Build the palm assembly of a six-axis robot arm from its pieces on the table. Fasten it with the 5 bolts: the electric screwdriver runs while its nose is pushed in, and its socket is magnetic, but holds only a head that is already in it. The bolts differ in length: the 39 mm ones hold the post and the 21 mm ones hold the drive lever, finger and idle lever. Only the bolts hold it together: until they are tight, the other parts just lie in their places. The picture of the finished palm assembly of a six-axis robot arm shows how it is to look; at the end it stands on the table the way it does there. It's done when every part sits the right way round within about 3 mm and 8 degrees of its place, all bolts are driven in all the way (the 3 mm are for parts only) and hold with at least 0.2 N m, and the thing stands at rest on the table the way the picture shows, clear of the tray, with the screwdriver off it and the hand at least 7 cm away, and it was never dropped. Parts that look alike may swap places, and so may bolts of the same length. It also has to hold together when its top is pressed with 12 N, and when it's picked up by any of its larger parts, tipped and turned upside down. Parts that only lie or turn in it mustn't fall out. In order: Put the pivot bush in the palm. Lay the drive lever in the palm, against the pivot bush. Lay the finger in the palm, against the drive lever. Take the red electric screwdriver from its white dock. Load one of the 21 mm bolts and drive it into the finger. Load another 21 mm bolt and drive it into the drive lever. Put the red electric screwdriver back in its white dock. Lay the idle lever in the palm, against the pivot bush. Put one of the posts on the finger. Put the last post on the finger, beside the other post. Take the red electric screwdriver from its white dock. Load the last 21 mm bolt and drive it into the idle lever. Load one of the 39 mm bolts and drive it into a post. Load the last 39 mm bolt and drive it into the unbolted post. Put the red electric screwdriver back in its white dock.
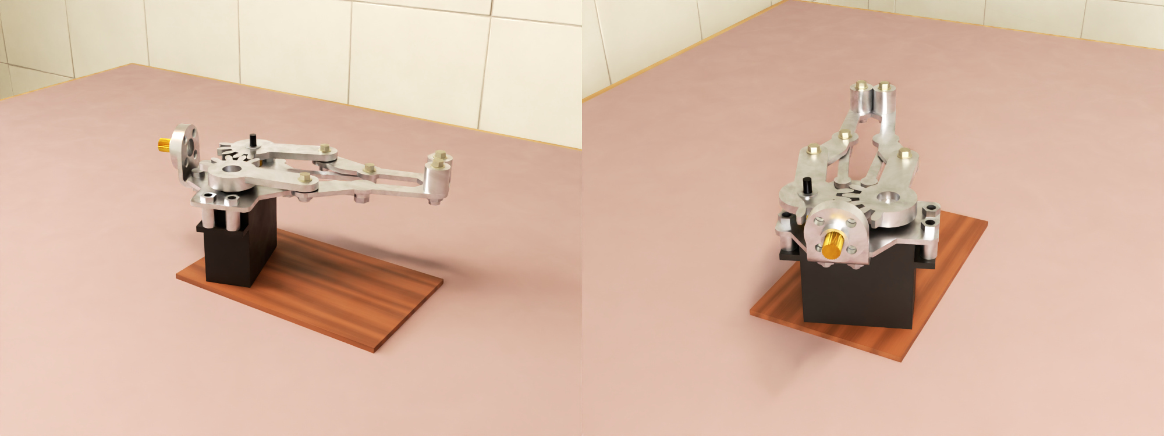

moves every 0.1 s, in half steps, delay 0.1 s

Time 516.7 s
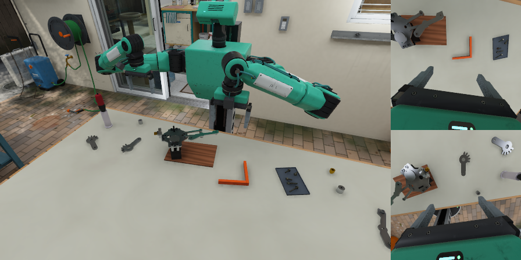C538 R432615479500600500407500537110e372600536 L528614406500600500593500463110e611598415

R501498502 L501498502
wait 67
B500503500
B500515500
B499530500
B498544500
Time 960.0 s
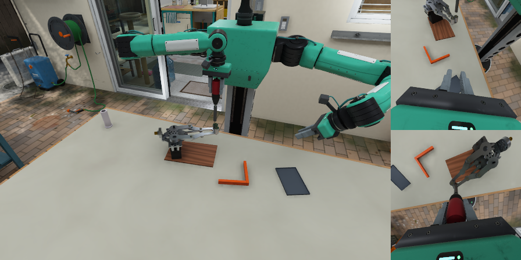C538 R519607457500600499408500540037e429562477 L594626403450574545567500574021e691588439

R438478523500548500500
R420488531500562500500e438492577
R409498536500572500500
R404502535500576500500
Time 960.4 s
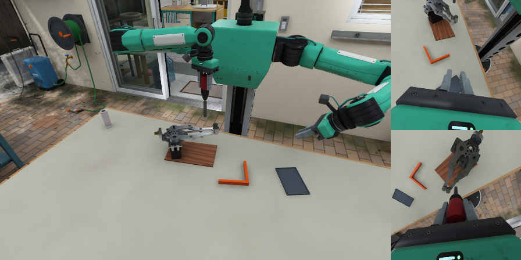C538 R505604462500600499430501571037e419559489 L593626402450574545567500574021e691588439

R402504534502578499500e439510610
R402502534502578499500
R401502537500578500500
R401504537500578500500
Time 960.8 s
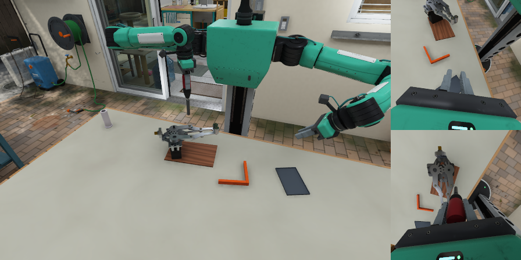C538 R484605469501600499480501598037e406561512 L593626403450574545567500574021e691587439

R402506534500578500500
R403506534501576502500e480518614
R403504534501576502500
R405502533500578500500
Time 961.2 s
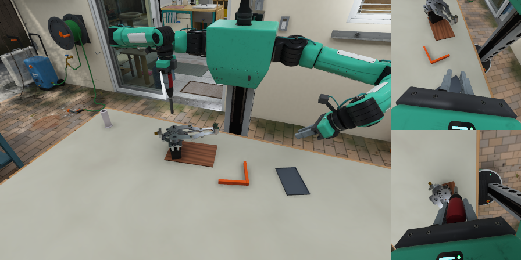C538 R463607476500600499537501593037e399566538 L593626403450574545567500574021e691588439

R403504534500578500500
R402504534502578499500
R402504534502578499500
R403504534500578500500
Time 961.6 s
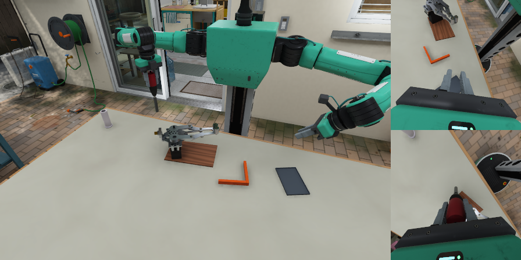C538 R442609483501600500582499557037e399572561 L593626403450574545567500574021e691588439

R403504532501578502500
R403504532501578502500
R403504532501578502500
R403504534500576500500
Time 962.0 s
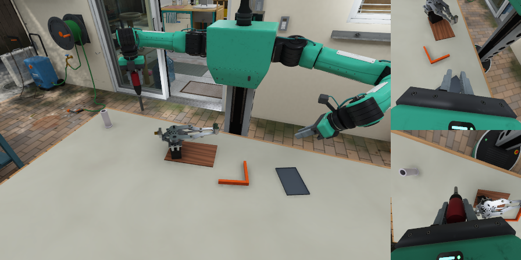C538 R422610490501600500600499502037e402576577 L593626403450574545567500574021e691588439

R403504534500576500500
R401504533500578500500
R401504533503578501500
R403504532503578501500
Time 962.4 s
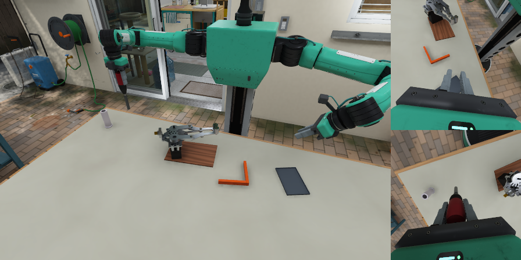C538 R400612497502600500585498447037e405578587 L593626403450574545567500574021e691588439

R403502532501578502500
R404502529500576500500
R404502531500576500500
R406504530501576502500
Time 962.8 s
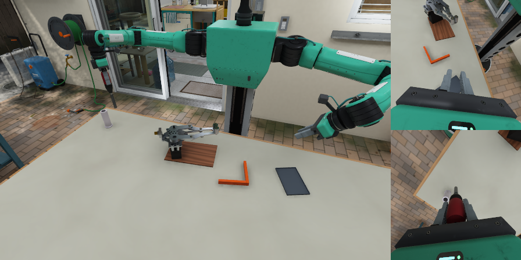C538 R380614504502600500543499410037e407579590 L593626403450574545567500574021e691588439

R418508527501568502500e496506491
R429514522501556502500 Le497498497
R450522515500540500500e496502491
R469530509500526500500 Le498496496
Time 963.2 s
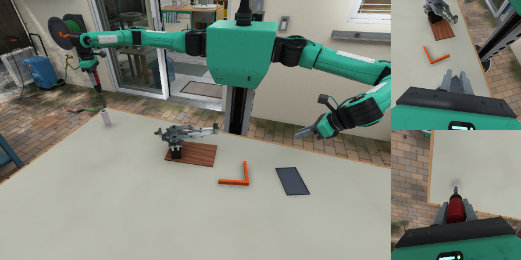C538 R363617509502600500497500400037e407579590 L593626403450574545567500574021e691588439

R486542504501514502500
R496546500
R503556501
R503560501
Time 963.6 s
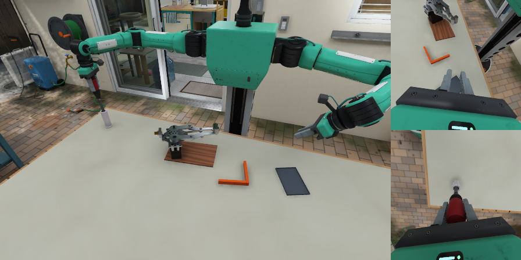C538 R359627510502600500488500401037e407580590 L593626403450574545567500574021e691588439

R503560501
R503558501
R503552501
R503544501
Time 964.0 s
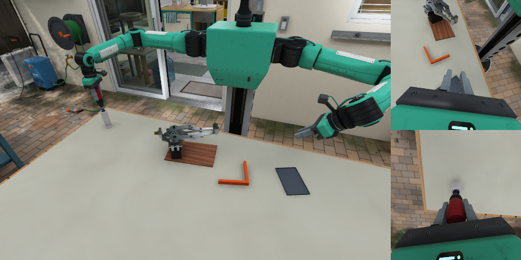C538 R360641510502600500488500401037e407580590 L593626403450574545567500574021e691588439

R501532502
R501520502
R503510503
R503504501
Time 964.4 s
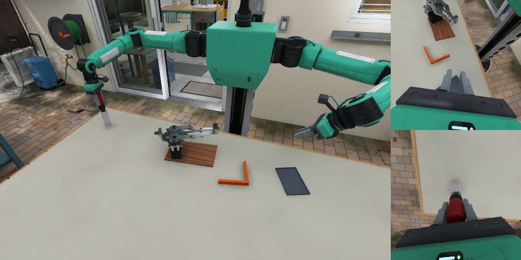C538 R360648510502600500488500401037e407580589 L593626403450574545567500574021e691588439

R501500502
hold
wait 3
R499498503500500500519
hold
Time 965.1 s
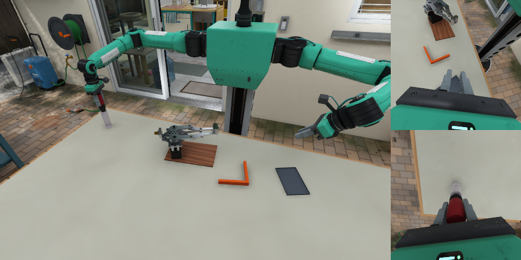C538 R360649510502600499488500401037e407580589 L593626403450574545567500574021e691588439

R501498502
hold
hold
R503490501
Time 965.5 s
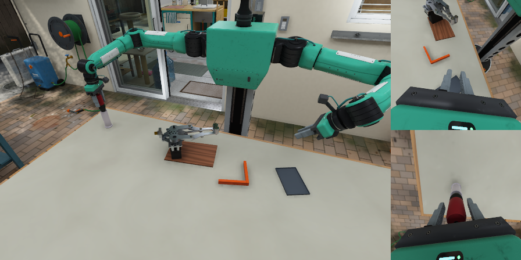C538 R360649510502600499488500401056e407580589 L593626403450574545567500574021e691588439

R503480501
R501464502
R501452502
R503438501
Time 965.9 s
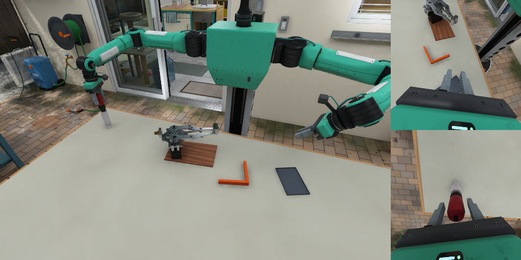C538 R359644510502600499488500401056e407579590 L593626403450574545567500574021e691588439

R503430503
R501432502
R503442501
R503458501
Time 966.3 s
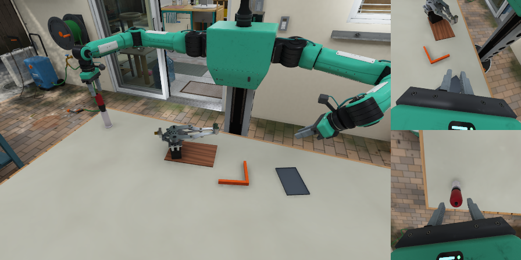C538 R360630510502600499488500401056e407579590 L593626403450574545567500574021e691588439

R503470501
R501484502
hold
hold
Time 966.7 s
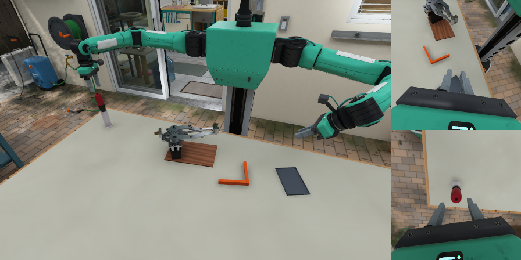C538 R360625510502600500488500401056e407579590 L593626403450574545567500574021e691588439

R503498501
hold
hold
hold
